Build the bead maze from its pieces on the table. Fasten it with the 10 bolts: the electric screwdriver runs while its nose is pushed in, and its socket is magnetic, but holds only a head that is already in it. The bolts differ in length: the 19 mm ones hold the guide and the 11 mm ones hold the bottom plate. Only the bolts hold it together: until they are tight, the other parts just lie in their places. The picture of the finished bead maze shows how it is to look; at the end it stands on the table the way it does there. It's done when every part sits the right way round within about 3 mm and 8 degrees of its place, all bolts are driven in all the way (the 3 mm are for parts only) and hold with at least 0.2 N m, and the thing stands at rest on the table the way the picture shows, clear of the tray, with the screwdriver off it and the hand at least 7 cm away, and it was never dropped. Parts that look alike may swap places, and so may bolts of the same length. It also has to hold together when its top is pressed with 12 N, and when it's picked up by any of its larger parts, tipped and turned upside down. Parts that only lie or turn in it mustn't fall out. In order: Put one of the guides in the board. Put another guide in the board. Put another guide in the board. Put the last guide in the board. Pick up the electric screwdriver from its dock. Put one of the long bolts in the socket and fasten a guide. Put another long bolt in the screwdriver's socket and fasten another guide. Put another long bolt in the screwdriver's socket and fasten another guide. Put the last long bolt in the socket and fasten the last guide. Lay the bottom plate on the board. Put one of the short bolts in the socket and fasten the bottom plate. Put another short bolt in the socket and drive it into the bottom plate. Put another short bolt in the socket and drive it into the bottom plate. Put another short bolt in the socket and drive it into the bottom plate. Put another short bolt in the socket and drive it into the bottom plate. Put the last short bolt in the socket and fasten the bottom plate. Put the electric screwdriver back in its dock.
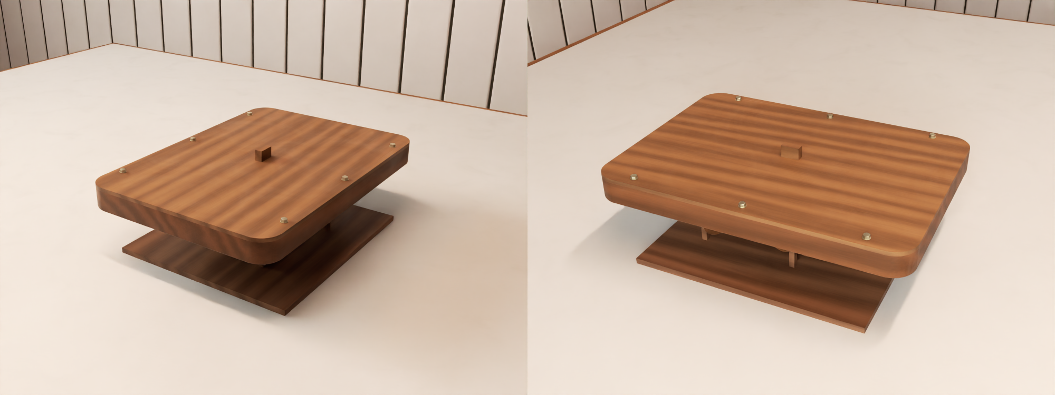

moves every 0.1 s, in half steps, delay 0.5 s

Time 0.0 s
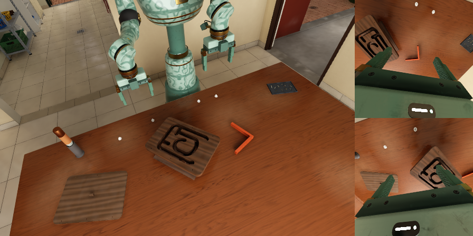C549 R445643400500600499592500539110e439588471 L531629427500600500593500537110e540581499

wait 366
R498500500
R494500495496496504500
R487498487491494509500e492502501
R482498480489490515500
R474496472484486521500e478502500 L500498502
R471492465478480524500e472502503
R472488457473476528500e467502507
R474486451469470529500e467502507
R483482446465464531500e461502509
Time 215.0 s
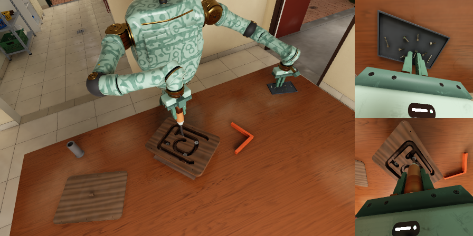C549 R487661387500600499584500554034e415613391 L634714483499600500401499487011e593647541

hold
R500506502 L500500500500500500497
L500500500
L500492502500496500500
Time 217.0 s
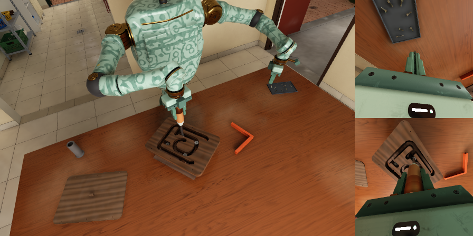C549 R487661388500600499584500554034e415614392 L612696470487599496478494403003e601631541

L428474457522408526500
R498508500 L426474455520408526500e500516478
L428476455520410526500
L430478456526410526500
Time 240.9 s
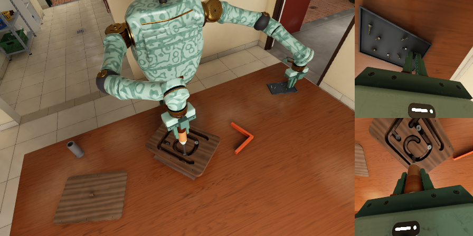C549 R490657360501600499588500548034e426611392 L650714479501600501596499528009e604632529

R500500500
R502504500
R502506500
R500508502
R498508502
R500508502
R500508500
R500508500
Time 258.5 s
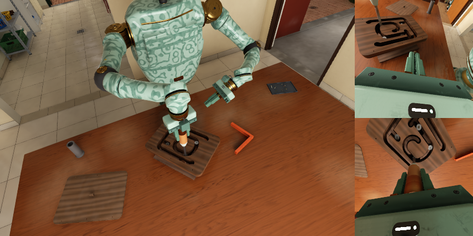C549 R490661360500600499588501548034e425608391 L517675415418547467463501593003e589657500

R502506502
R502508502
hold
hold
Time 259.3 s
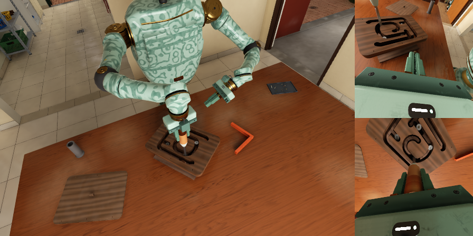C549 R490661360500600499588501548034e426608391 L517675415418547467463501593003e589657500

hold
hold
hold
hold
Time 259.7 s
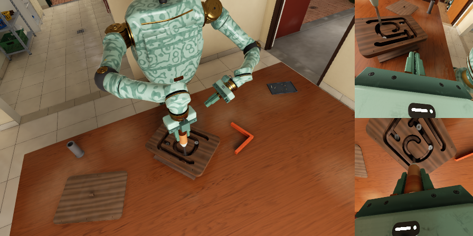C549 R490661360500600499588501548034e426608391 L517675415418547467463501593003e589657500

hold
hold
hold
hold
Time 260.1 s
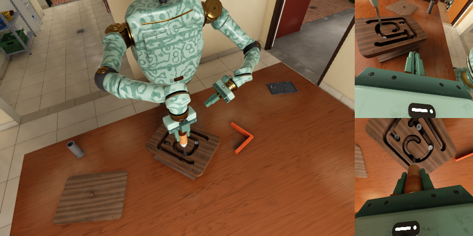C549 R490661359500600499588501548034e426608391 L517675415418547467463501593003e589657500

hold
hold
Re498496500
R500508502
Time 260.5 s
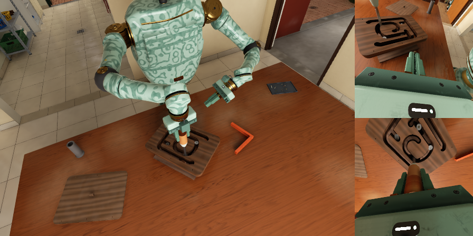C549 R490662359500600499588501548034e426608391 L517675415418547467463501593003e589657500

hold
hold
hold
hold
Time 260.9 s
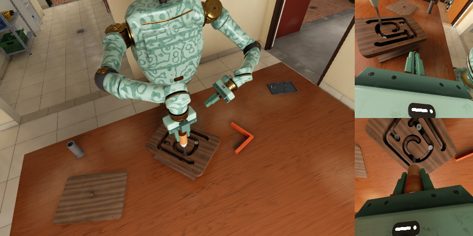C549 R490662359500600499588501548034e425608391 L517675415418547467463501593003e589657500

hold
hold
hold
hold
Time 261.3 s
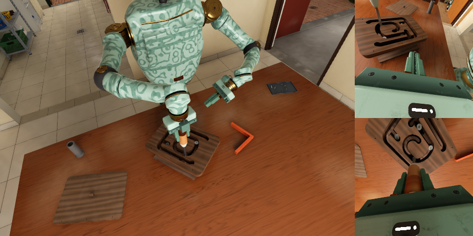C549 R490662360500600498587501549034e425607391 L517675415418547467463501593003e589657500

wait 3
R502498500
R502488500
R502476500
R502460500
R502436500
R502424502
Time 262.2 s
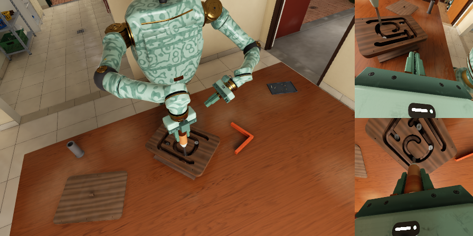C549 R490661359500600499588501548034e425607391 L517675415418547467463501593003e589657500

R503412514
R503408530502502496500
R507426559507504487500
R510456585510506479500
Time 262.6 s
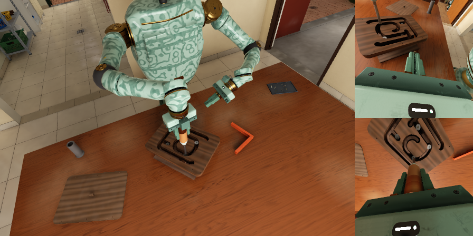C549 R491654359501600499588500548034e426603391 L517675415418547467463501593003e589657500

R513480598512506475500
R519488604514506473500
R521496604514506473500
R521498604514508473500
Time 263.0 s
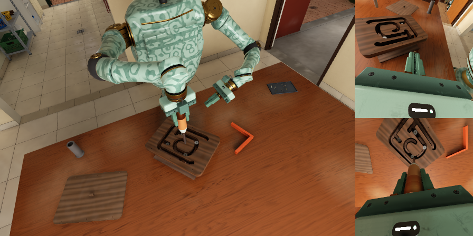C549 R492639363503600500588498547034e425595392 L517675414418547467463501593003e589657500

R520496594512506477500
R517492584512504479500
R512492563509504485500
R510494545505504490500
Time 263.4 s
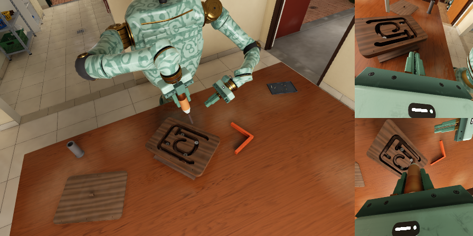C549 R496635386523597508587476542034e412594392 L517675415418547467463501593003e589657500

R505494529
R502494520502500498500
R499496512
hold
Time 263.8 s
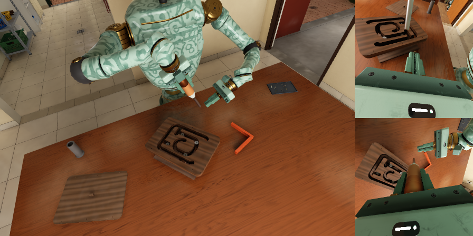C549 R499634402536592514585461537034e408597393 L517675415418547467463501593003e589657500

hold
hold
hold
hold
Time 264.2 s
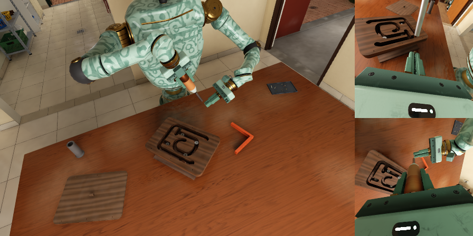C549 R500633408539591515584458535034e407597393 L517675415418547467463501593003e589657500

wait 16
L498496500
L490484495
L485474493
L485472491
L489476493
L492480497
L494486499
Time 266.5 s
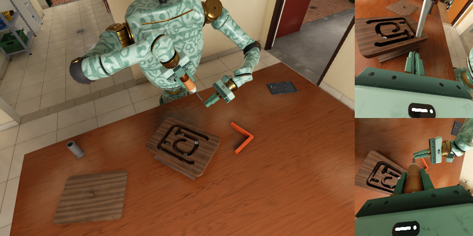C549 R500633408539591515584458535034e407597393 L516674414418547467463501593003e589657499

L496488500
L498490500
L498494500
L498496500
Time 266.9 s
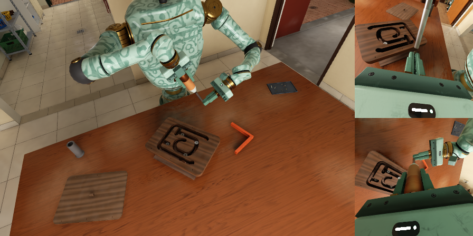C549 R500633408539591515584458535034e407597393 L514669412418547467463501593003e589655496

L498496498
L500496498
L502496500
L502496504
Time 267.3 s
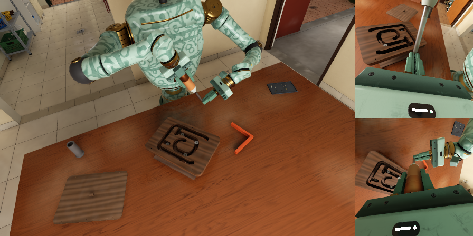C549 R500633408539591515584458535034e407597393 L513668412418547467463501593003e589655495

L500496504
L498496502
L496494500500500502500
L496492500
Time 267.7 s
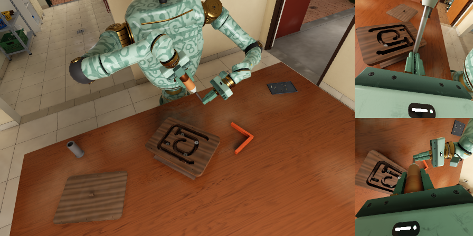C549 R500633407539591514584458535034e407597393 L513668412418547467463501593003e589654494

L496490500
L496488500
L494488499
R502502502 L494488497
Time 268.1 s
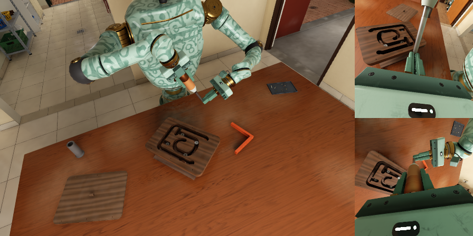C549 R500633407539591515584458535034e407597393 L513667412418547467463501593003e589654495

R502506502
R502502502 L496494500
hold
hold
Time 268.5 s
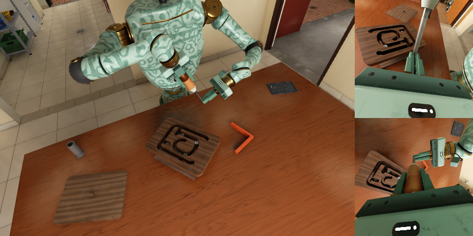C549 R500632407539591515584458535034e407597393 L513666412418547467463501593003e589654494

L500498502
L500502502
L500504502
L502502502
